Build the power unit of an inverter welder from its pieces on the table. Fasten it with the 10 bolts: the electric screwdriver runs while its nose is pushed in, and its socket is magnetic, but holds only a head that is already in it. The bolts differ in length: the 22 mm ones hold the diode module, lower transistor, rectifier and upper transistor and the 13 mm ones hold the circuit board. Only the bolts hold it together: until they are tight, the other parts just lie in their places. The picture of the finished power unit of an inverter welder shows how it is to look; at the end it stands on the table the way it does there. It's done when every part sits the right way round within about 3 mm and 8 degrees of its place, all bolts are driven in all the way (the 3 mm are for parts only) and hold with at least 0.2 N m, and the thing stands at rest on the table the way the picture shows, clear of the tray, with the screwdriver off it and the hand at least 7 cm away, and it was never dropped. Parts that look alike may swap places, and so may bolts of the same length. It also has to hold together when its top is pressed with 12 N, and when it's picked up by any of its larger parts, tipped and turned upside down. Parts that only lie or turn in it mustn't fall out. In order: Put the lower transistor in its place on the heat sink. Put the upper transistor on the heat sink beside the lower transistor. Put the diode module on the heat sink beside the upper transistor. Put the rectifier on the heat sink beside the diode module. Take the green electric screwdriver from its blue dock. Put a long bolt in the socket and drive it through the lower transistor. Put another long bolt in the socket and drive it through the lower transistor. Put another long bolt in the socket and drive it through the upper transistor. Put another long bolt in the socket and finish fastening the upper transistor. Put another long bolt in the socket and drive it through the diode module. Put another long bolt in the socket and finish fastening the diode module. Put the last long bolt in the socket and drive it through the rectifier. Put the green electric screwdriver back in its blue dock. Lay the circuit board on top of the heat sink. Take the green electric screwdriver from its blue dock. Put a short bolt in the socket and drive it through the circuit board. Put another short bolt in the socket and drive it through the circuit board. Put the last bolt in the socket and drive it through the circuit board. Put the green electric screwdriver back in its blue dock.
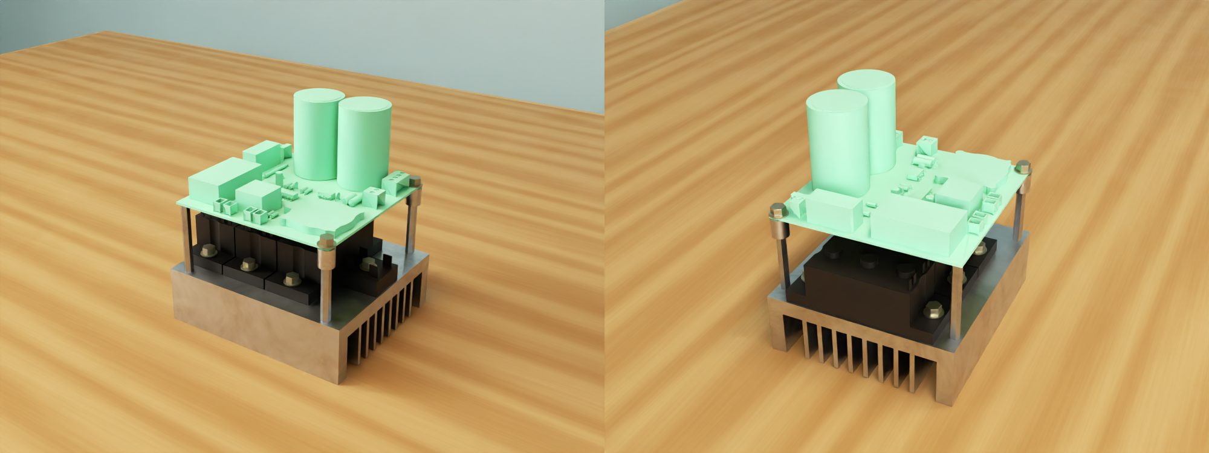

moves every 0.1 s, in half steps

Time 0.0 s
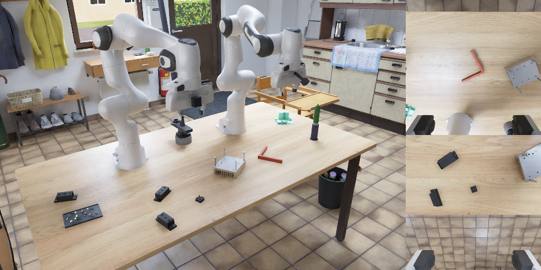C524 R483618544500600499584500555080e399549628 L595618611500600500416500445080e548549720

hold
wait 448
R496500501 L502500503
R486502501500502500500 L510500510500498500500
R467504499500506500497 L521500525500494500495
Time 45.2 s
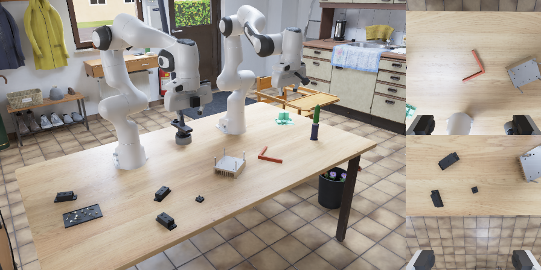C524 R481619544500600499584500554080e398549629 L597619613500600500417500444080e548549721

R440506497500512500500 L539500546500490500500
R418510494500518500500 L556500563500486500490
R403512487500522500500 L568500574500480500500
R395514483500526500496 L571502579500476500496
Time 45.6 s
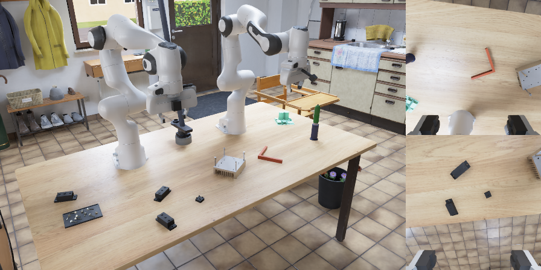C524 R463621542501600499591500542073e392550636 L609619627500600500425499434066e547549727

R393514480500528500500 L574502580500474500500
R395518479500530500500 L574504582500472500496
R395522479501532502500 L574504582502470499500
R394522481500532503496 L575506584502468499496
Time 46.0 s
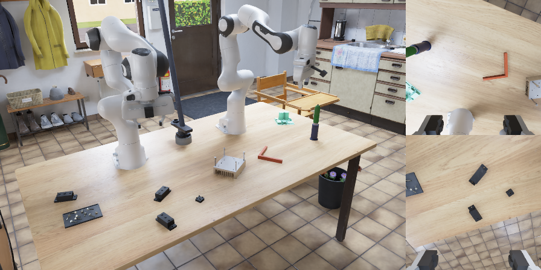C524 R439625537501600500598499519069e387551643 L625620645500600499441499420058e545549732

R394522481498532501500 L575508581500468500500
R392522483500534500500 L575510581500466500495
R391522484501536502500 L571516579502466499500
R393522487500536503496 L567524577502466499496
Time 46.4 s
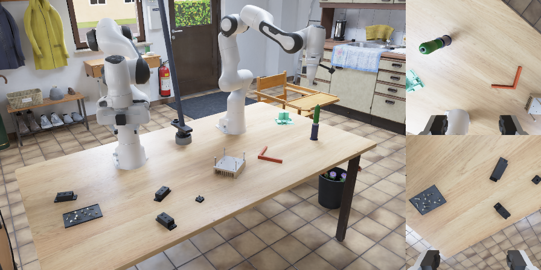C524 R416630534500600500600500493065e386552647 L641622662500600499463499407049e546549733

R393524490498536501500 L568534574500464500500
R391528494498536501500 L566544573500462500500
R393532497498538501500 L564556570502464499500
R396536500501538502496 L557568560502466499500
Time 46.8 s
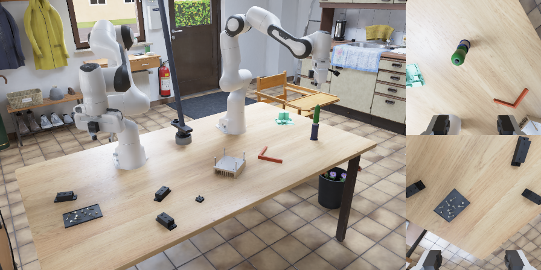C524 R395635533501600499595499469065e387553649 L654631676499600499487499401049e551549730

R398540501501540502500 L543582545502470499500
R402542505500540503500 L527588530502476499500
R404546511500540503500 L512580513499486498500
R408548516498540501496 L505564504499494498500
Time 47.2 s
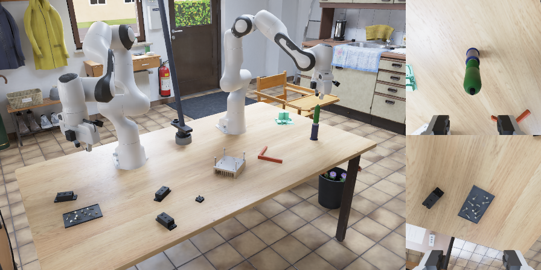C524 R371646534500600500579500439057e389551646 L661650684499600499506499400049e559550725

R410552519498542501500 L503544500
R413556524500542503500 L500528500
R418564531501542502500
R423572534500540500500 L499502498
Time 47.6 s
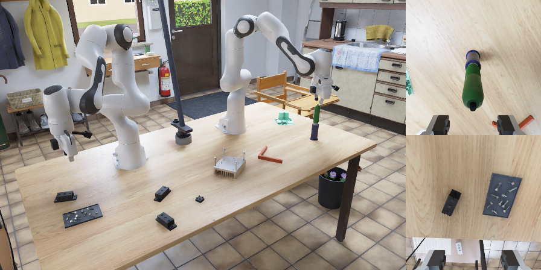C524 R353659540500600500556500417057e389550639 L661655684500600500506500400049e562550723

R429578532498540501500
R440586530500538503503
R451594524501536502500
R461598519501532502500 L500500500
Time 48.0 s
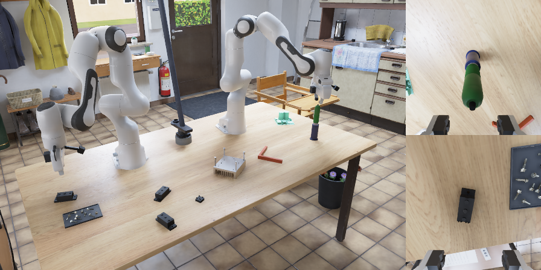C524 R340677546501600500531500405060e386550625 L661655684500600500506500400049e562550723

R472602516498526501497
R482600513498520501500
R490586507500514503500
R496566501
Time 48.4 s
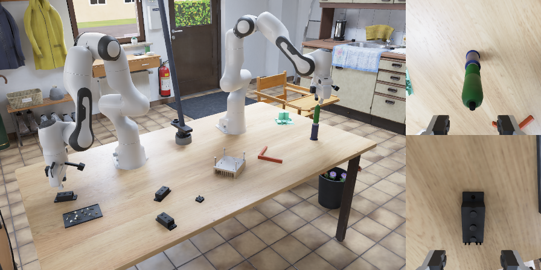C524 R336695549500600499518499402056e384554601 L661655684500600500506500400049e562550723

R499544498501502502500
R500526500
R502512499
hold
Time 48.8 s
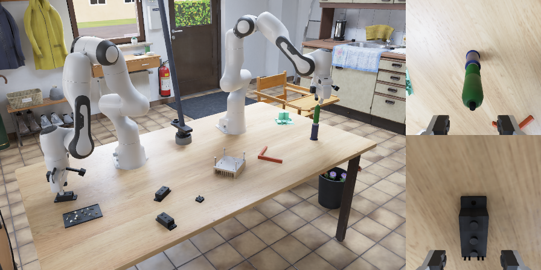C524 R336702549500600500517500401056e382558593 L661655684500600500506500400049e562550723

hold
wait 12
R500502500
R497510500
R497520500
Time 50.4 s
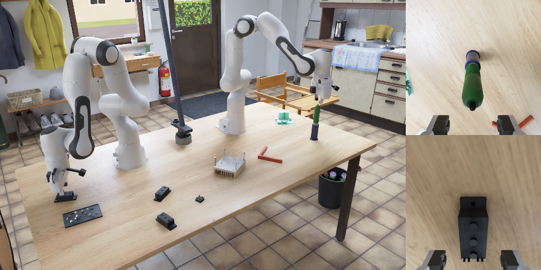C524 R336702549500600500517500401056e382558592 L661655684500600500506500400049e562550723

R500532500
R500538500
R500536500
R500528500
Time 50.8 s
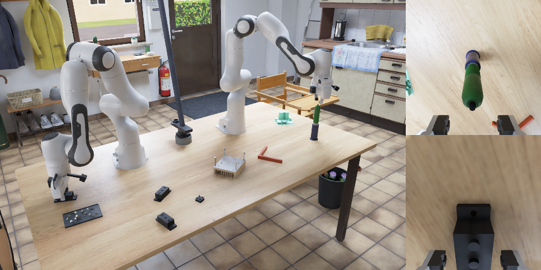C524 R336710549500600500517500401056e379563585 L661655684500600500506500400049e562550723

R500520500
R500512500
R500506500
hold
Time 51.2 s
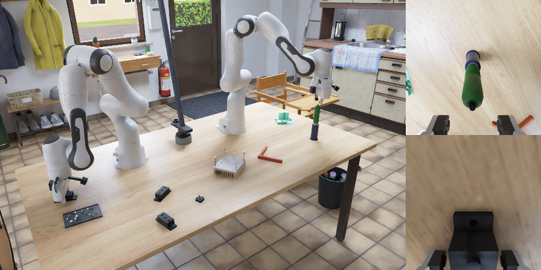C524 R336713549500600500517500401056e377565583 L661655684500600500506500400049e562550723

hold
R500498500500498500460
R500500500500498500460
R500500500500500500460
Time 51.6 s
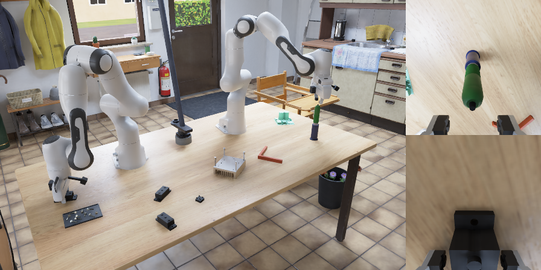C524 R336713549500600500518500402056e377565583 L661655684500600500506500400049e562550723

R500500500500500500460
R500500500500500500460
R500500500
hold
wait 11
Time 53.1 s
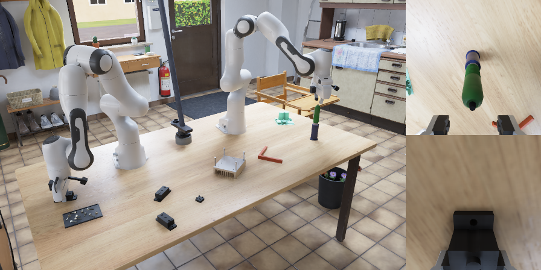C524 R336713549500600500518500402033e377565583 L661655684500600500506500400049e562550723

R500494500
R500482500
R502466496500496500500
R507450492500490500500
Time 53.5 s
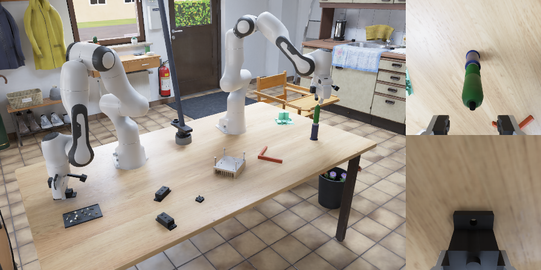C524 R336708548500600500520500402033e379562586 L661655684500600500506500400049e562550723

R520438480500480500500
R541432462500470500500
R561436448502462499500
R573448441500460500500
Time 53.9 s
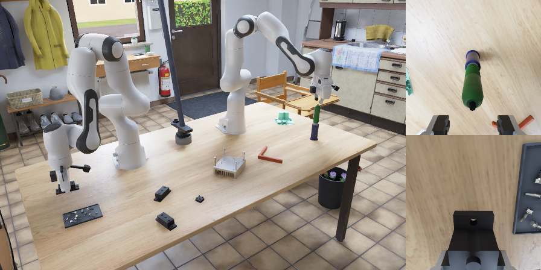C524 R344696541500600500539500408033e386555598 L661655684500600500506500400049e561550723

R580456440499462498500
R587462443499464498500
R588466447499464498500
R593472451499464498500
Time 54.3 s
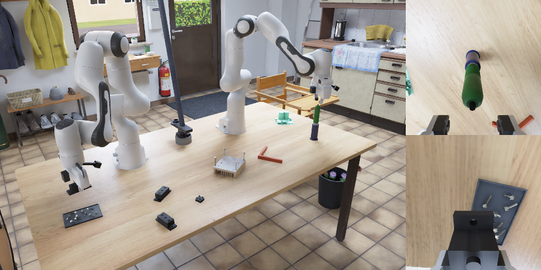C524 R363687529500600500563500422033e390553604 L661655684500600500506500400049e562550723

R595476457499466498500
R597480463500468500500
R598480467500468500500
R601480472499468498500
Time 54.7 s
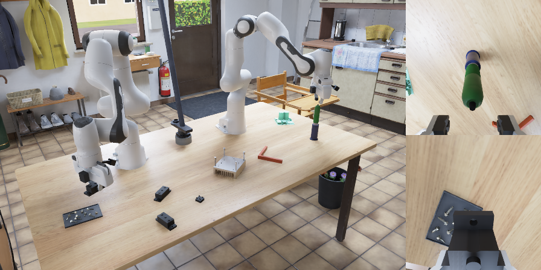C524 R384683520499600500580500441033e394552605 L661655684500600500506500400049e562550723

R603480478499468498500
R605482484502468499500
R607486490502468499500
R609488496499470498500
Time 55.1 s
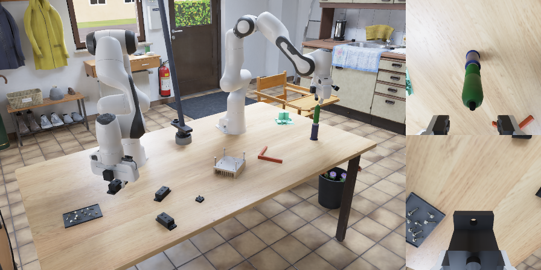C524 R410679517500600500593500464033e399552606 L661655684500600500506500400049e562550723

R611488502499470498500
R612490507500470500500
R610494511500470500500
R608498517499470498500
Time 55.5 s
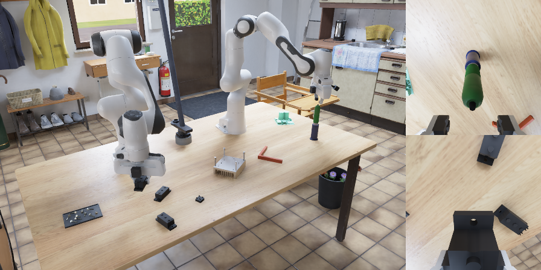C524 R434677519500600499599500487033e404552605 L661655684500600500506500400049e562550723

R604496523499470498500
R601490529500470500500
R599490536502472499500
R601492539500472497500
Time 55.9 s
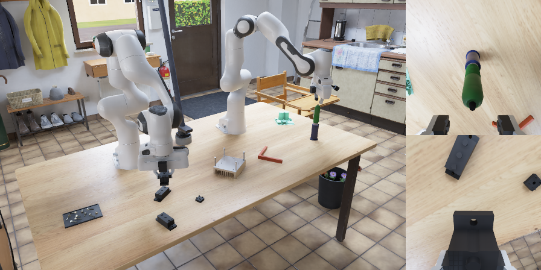C524 R454675524500600499600500506033e408553606 L661655684500600500506500400049e562550723

R601496545500470500500
R595498551500470500500
R592498557499470498500
R588496562500472497500
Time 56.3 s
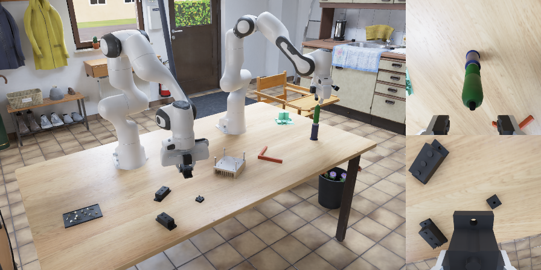C524 R477675537501600499595500531033e413553607 L661655684500600500506500400049e562550723

R586498566500472500500
R584500567500470500500
R582502571500470500500
R578502572502470499500
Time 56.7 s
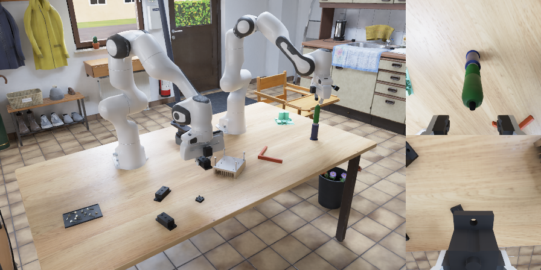C524 R495675552500600499586500551033e418554608 L661655684500600500506500400049e562550723

R573504575502470499500
R570506580500470500500
R567508587500468500500
R563510588500468500500
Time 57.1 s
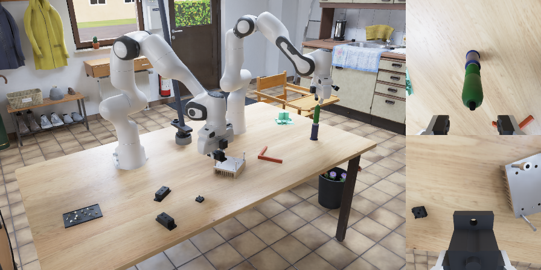C524 R509676568500600499574500568033e423556609 L661655684500600500506500400049e562550723

R558514589502468499500
R552520591500466497500
R540530577499466498500
R524542552500472500500
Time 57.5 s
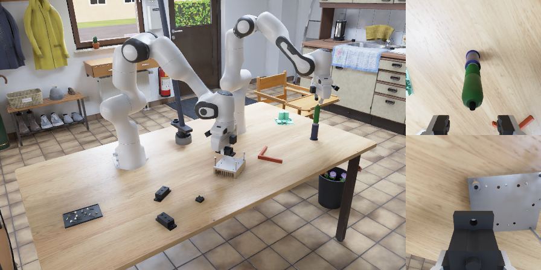C524 R520682588500600499552501586033e429558610 L661655684500600500506500400049e562550723

R512544526502482499500
R502534509
R498518501
R499506498500500500500
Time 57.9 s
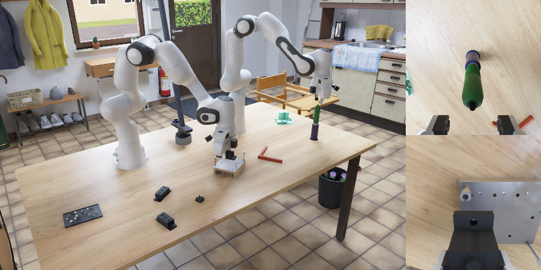C524 R521688590501600500547500588033e434561607 L661655684500600500506500400049e562550723

hold
hold
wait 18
R500504500e498502491
R498512501
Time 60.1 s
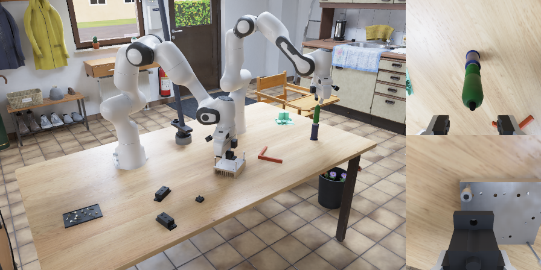C524 R521688590501600499547500588033e434561607 L661655684500600500506500400049e562550723

R497522500
R499532498
R499540498
R497540500
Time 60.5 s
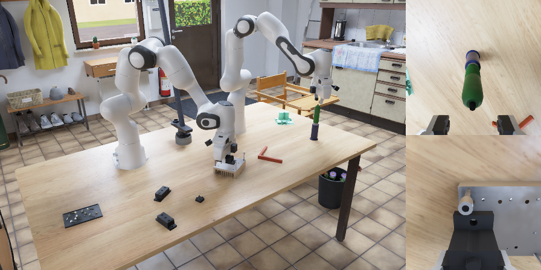C524 R521695590500600500547500588033e437564604 L661655684500600500506500400049e562550723

R498534501
R500522500
R500514500
R500510500
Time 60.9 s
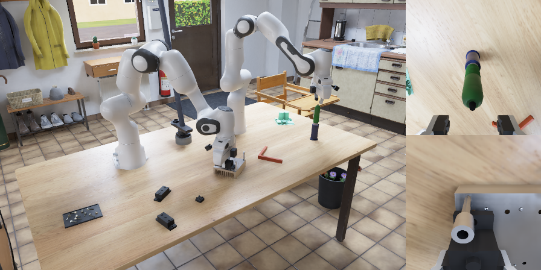C524 R521700590501600500547500588033e440567602 L661655684500600500506500400049e562550723

R498510501
R500508500
R500506500
R500504500
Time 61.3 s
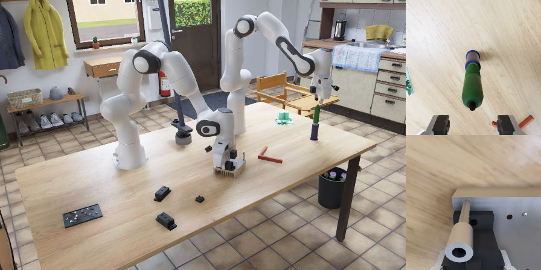C524 R520703590501600500547500588033e442568601 L661655684500600500506500400049e562550723

R500502500
R500504500
hold
hold
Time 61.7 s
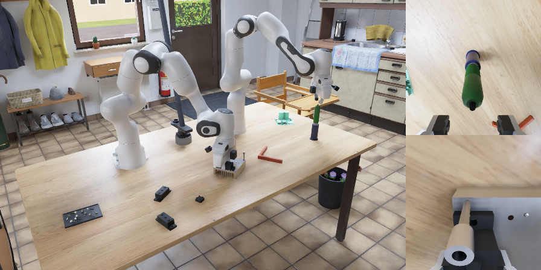C524 R520703590500600499547500588033e442568601 L661655684500600500506500400049e562550723

R500502500500500500500
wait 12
R500502500500500500504
hold
R500502500500500500514
hold
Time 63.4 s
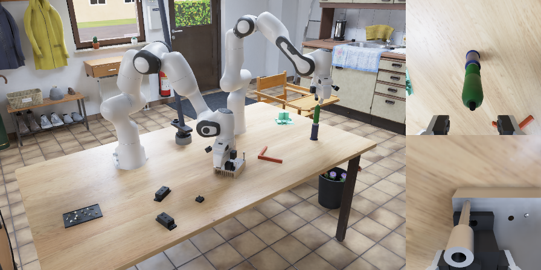C524 R520703590500600499547500588047e442568601 L661655684500600500506500400049e562550723

R500502500500500500487
R500500500
hold
hold
